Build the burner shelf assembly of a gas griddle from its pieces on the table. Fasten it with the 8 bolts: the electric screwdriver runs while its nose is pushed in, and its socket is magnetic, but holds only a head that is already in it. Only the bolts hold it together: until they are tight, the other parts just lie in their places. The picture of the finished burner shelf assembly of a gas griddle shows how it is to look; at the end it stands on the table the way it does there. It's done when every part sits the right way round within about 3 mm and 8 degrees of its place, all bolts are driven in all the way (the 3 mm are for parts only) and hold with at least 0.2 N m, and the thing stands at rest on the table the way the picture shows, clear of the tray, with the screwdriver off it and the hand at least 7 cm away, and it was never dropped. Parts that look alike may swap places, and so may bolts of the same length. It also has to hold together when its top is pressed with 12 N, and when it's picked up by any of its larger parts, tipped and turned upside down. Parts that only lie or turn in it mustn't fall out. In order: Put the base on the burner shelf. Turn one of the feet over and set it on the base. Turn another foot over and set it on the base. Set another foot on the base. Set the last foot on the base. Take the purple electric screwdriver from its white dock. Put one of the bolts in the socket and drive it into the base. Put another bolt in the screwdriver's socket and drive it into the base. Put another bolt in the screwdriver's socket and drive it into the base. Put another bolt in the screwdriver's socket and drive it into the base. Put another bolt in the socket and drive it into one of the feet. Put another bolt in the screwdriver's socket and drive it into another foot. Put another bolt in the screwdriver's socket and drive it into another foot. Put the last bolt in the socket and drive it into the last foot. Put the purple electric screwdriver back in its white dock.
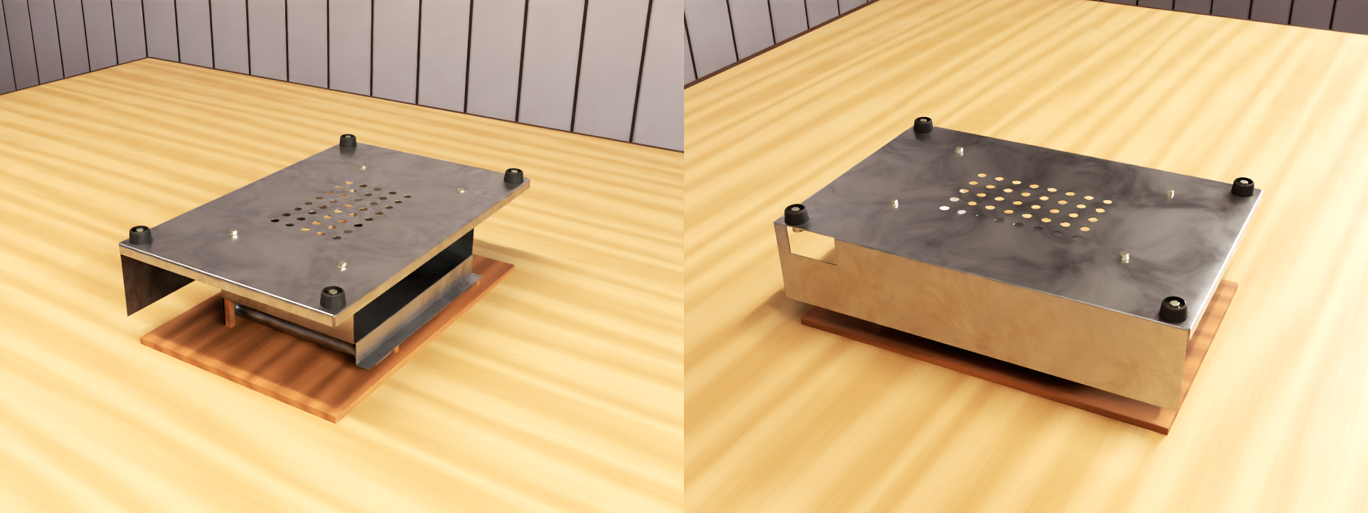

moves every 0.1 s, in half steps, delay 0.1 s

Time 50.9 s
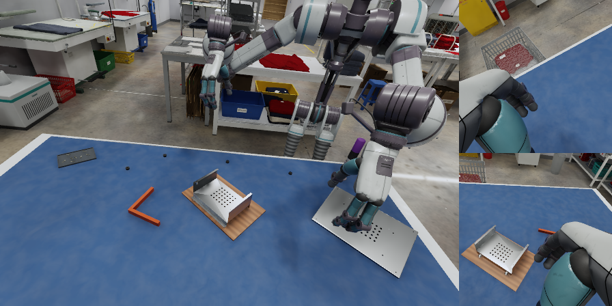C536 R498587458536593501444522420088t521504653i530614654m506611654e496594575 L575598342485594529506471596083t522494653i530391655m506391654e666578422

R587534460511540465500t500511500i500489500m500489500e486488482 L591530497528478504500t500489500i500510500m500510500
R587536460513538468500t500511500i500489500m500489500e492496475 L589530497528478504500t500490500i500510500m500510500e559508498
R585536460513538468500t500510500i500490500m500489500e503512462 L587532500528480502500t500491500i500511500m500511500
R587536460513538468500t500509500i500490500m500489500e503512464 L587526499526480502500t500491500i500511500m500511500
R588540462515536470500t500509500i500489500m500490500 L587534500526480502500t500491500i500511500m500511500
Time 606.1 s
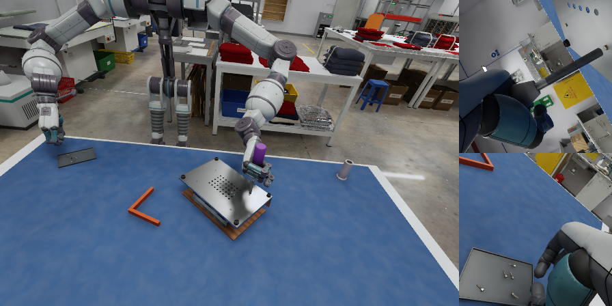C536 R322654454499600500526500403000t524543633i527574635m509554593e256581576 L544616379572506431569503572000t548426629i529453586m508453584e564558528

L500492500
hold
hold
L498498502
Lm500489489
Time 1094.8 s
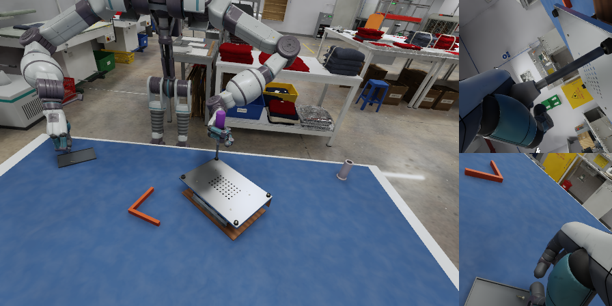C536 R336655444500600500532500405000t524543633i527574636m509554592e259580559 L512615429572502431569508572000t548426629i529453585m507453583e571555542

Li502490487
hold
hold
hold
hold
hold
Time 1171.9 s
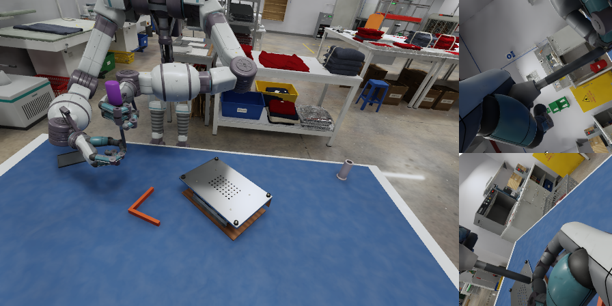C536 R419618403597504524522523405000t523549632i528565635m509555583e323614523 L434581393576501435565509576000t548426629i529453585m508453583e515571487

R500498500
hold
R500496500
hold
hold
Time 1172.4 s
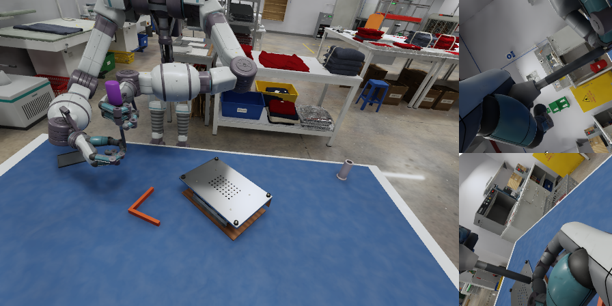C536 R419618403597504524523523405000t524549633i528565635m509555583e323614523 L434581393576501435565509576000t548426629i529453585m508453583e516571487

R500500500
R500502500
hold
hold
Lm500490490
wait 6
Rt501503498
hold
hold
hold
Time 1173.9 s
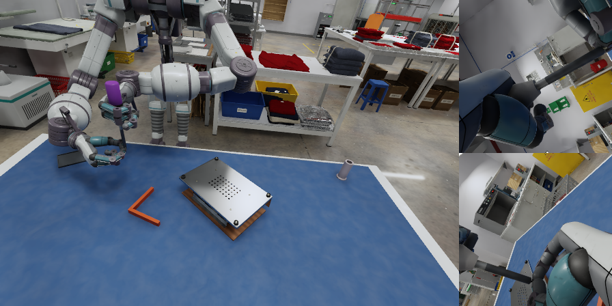C536 R419618403597504524522523405000t524549633i528565635m509555583e323614523 L434581393576501435565509576000t548426629i529453585m508453583e515571487

hold
hold
hold
Lm500490489
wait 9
R500502500
Rt500501499i500499500
Rt499500500i500501500
Rt500499500
Rt500499500
Rt500498500i500502500
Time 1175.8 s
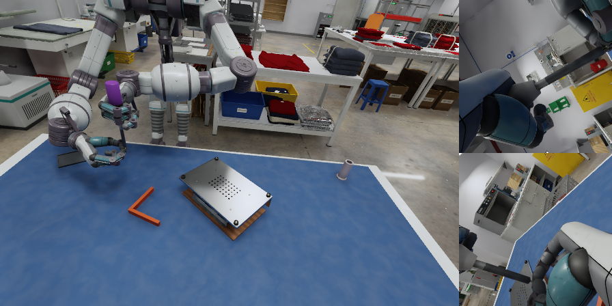C536 R419619403597504524522523405000t524548633i528565635m509555583e323614523 L434581392576501435565509576000t548426629i529453585m508453583e515571487

Rt500497500i499503500m500500501
Rt500495500i499507500m500499505
Rm500500507
Rt500498500m500500506
Rm500500505
R500502502 L502492500
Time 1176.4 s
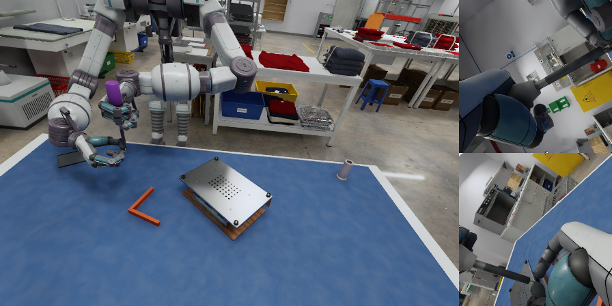C536 R419619403597504524522523405000t524543633i527573635m509555589e323614523 L434581393576501435565509576000t548426629i529453585m508453583e516571487

R500506502 L502484500
R498510502m500500501 L506472501
R496512501 L512466504e513480496
R485510504 L535474507502500502500
R473504508 L561490511
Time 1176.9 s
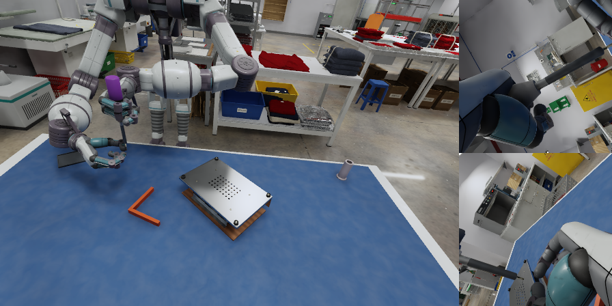C536 R419621403597504524523523405000t524543633i527573635m509554592e323614523 L436577393576501435565509576000t548426629i529453585m508453583e517569487

R454494513e463494515 L577522513502502502500
R441488518 L577548515
R424482519 L573564515502502502500e562504549
R418484520 L571572514502504502500
R414480520 L571568514
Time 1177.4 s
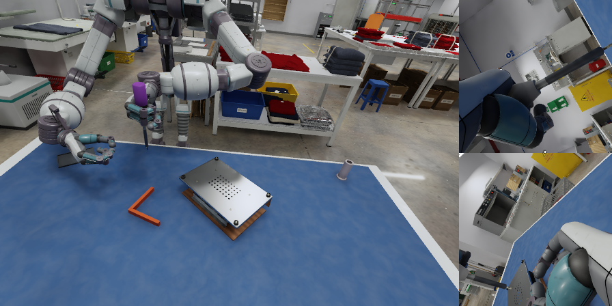C536 R408619406597504524522523405000t524543633i527573635m509554592e314613528 L451582396575502434565509575000t548426629i529453585m508453583e532569497

R416482522 L572570517502502500500e552502546
R416480524 L571568514502504500500
R414480522 L567564514
R420480521 L557558512i501490487
R428484520 L543550510
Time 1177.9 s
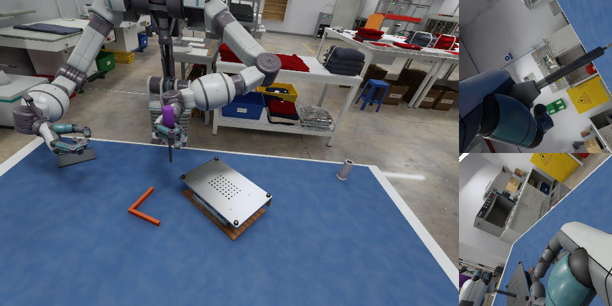C536 R384614412597504523522523405000t524543633i527573635m509554592e301611536 L471602400573502432568509573000t548426629i529453585m508453583e545570510

R441488516e465484517 L531536507e514498516
R454492511 L520524503
R473494506 L510512501
hold
hold
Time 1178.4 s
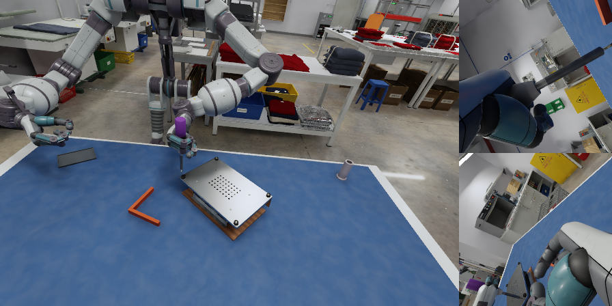C536 R370611415597504524522523405000t524543633i527573635m509554592e293608540 L479611401573502432568509573000t548426629i529453585m507453583e548570514

L500496498500500502500
L500498500
R500500502
hold
hold
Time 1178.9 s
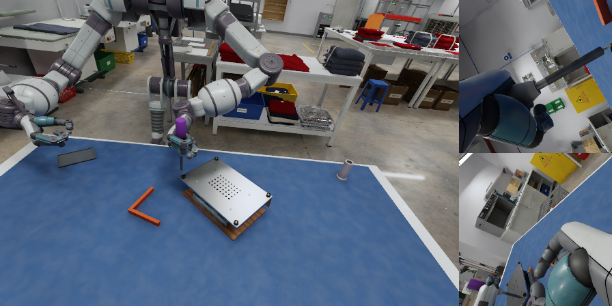C536 R370611415597504524523523405000t524543633i527573635m509554592e293608540 L479611401573502431568509573000t548426629i529453585m507453583e548571514

Lm501490490
hold
hold
Li502490486
hold
hold
Lm500490489
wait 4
Li502490487
hold
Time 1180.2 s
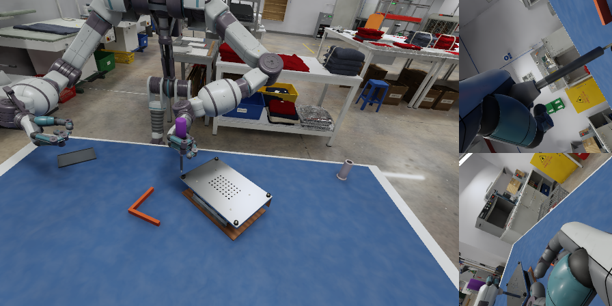C536 R370611415597504524523523405000t524543633i527573635m509554592e293608540 L479611401573502432568509573000t548426629i529453585m508453583e548571514

hold
hold
hold
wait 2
Li501490487
hold
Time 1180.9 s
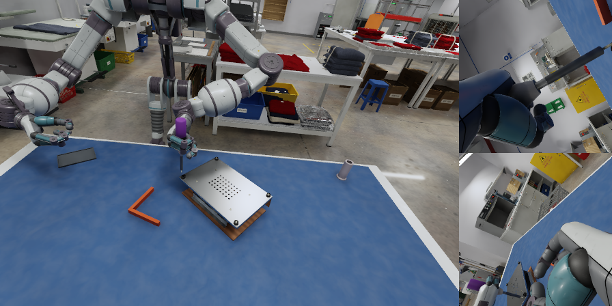C536 R370611415597504524522523405000t524543633i527573635m509554592e293608540 L479611401573502432568509573000t548426629i529453585m508453583e548571514

hold
hold
hold
hold
hold
hold
hold
hold
Lm500490490
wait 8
Lm500490489
hold
Li502490487
hold
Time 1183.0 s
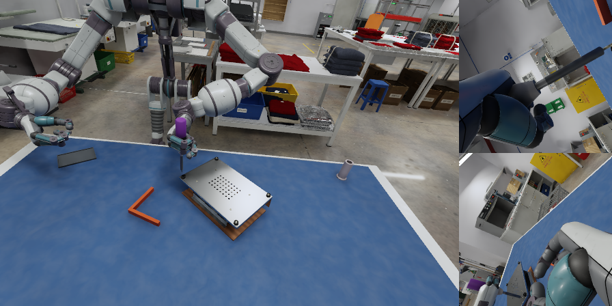C536 R370611415597504524522523405000t524543633i527573635m509554592e293608540 L479611401573502432568509573000t548426629i529453585m507453583e548571514

hold
hold
hold
hold
hold
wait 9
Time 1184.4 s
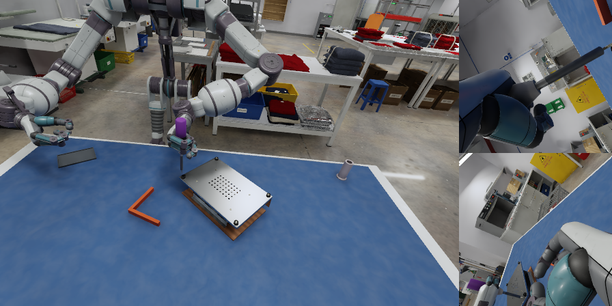C536 R370611415597504524522523405000t524543633i527573635m509554592e293608540 L479611401573502432568509573000t548426629i529453585m508453583e548571514

hold
hold
hold
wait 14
L500500498
L503500492
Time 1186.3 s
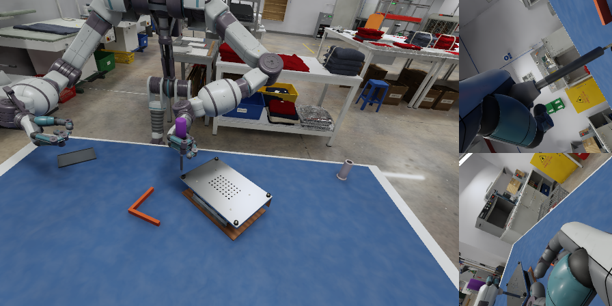C536 R370611415597504524522523405000t524543633i527573635m509554592e293608540 L479611401573502432568509573000t548426629i529453585m508453583e548571514

L506500485
L507502481
L505504482
L503504490
L500502498i501490486
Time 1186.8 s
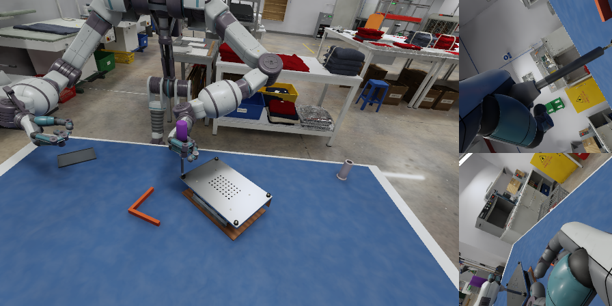C536 R370611415597504524522523405000t524543633i527573635m509554592e293608540 L480612398573502432568509573000t548426629i529453585m508453583e547571513

L500502502
L500502502
L500502500
hold
Lm501490490
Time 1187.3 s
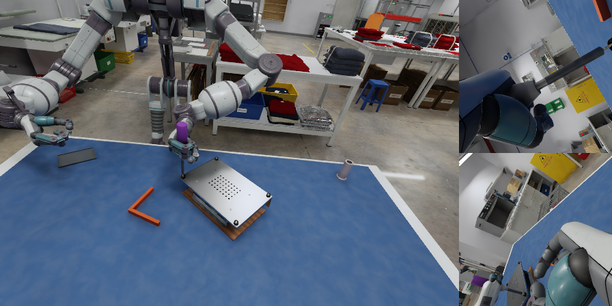C536 R370611415597504524522523405000t524543633i527573635m509554592e293608540 L480613397573502432568509573000t548426629i529453585m507453583e547571513

hold
hold
Li502490487
hold
hold
hold
hold
Lm500490489
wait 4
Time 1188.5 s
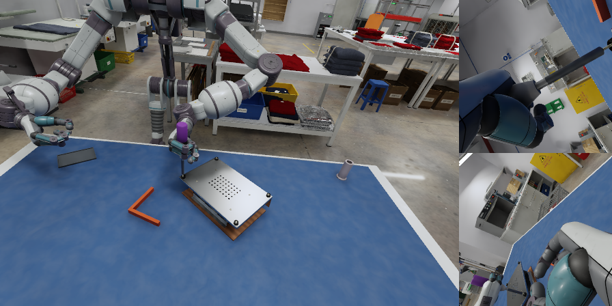C536 R370611416597504524523523405000t524543633i527573635m509554592e293608540 L480613397573502431568509573000t548426629i529453585m508453583e547571513

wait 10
L500496502
L500494502
L500494500
L500494500
hold
L500498500
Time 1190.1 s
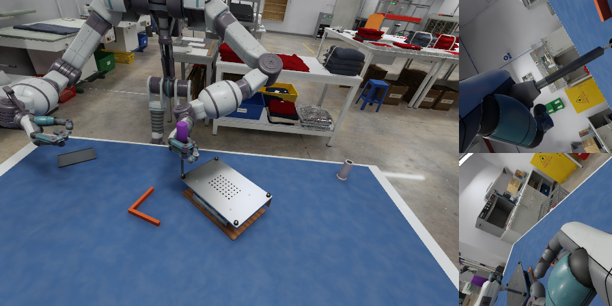C536 R370611415597504524522523405000t524543633i527573635m509554592e293608540 L480613397573502431568509573000t548426629i529453585m508453583e547571513

hold
hold
hold
hold
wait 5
Lm500490490
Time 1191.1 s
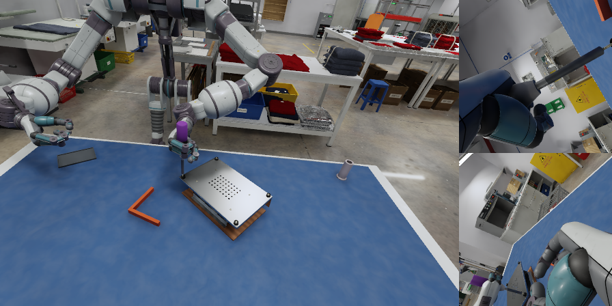C536 R370611415597504524522523405000t524543633i527573635m509554592e293608540 L480612397573502432568509573000t548426629i529453585m508453583e547571513

hold
hold
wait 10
Lm500490489
hold
hold
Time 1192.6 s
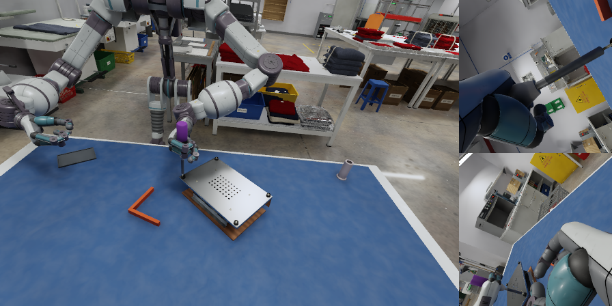C536 R370611415597504524522523405000t524543633i527573635m509554592e293608540 L480613397573502432568509573000t548426629i529453585m508453583e547571513

hold
hold
hold
hold
hold
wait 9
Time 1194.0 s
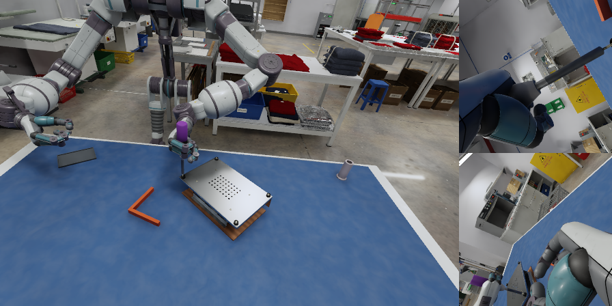C536 R370611415597504524522523405000t524543633i527573635m509554592e293608540 L480613397573502432568509573000t548426629i529453585m508453583e547571513

L502500500
hold
hold
L502498500
hold
hold
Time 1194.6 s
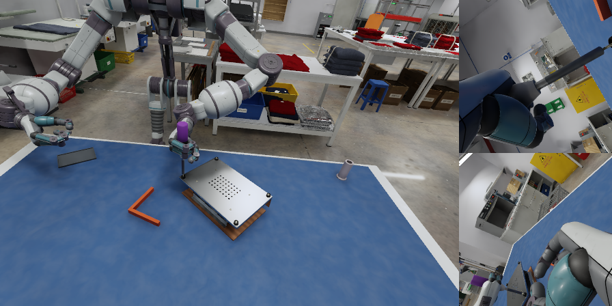C536 R370611415597504524522523405000t524543633i527573635m509554592e293608540 L481613397573502432568509573000t548426629i529453585m508453583e548571514

L500500502
hold
L500502502
L500502500
hold
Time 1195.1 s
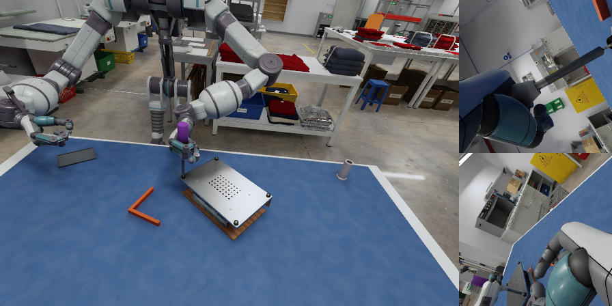C536 R370611415597504524522523405000t524543633i527573635m509554592e293608540 L481613398573502432568509573000t548426629i529453585m508453583e548571514

L500500500
hold
hold
hold
hold
hold
hold
hold
Li501490487
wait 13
Li502490487
hold
L498500500
L498502500
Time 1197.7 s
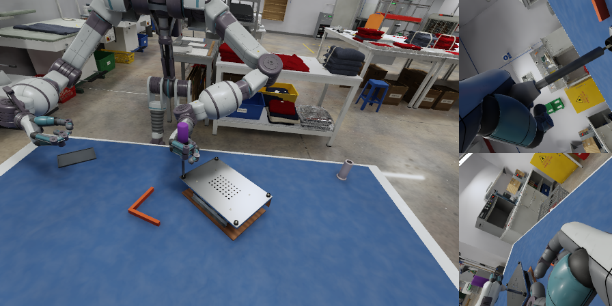C536 R370611415597504524522523405000t524543633i527573635m509554592e293608540 L481614397573502432568509573000t548426629i529453585m508453583e548571514

L498504502
hold
L500502500
L500502500
L500502500
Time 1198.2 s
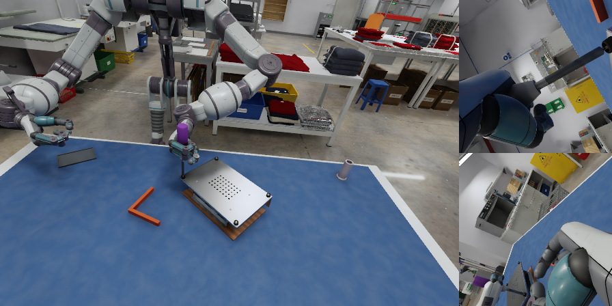C536 R370611415597504524522523405000t524543633i527573635m509554592e293608540 L481615397573502432568509573000t548426629i529453585m508453583e547572514

L500500498
hold
hold
L502498502
hold
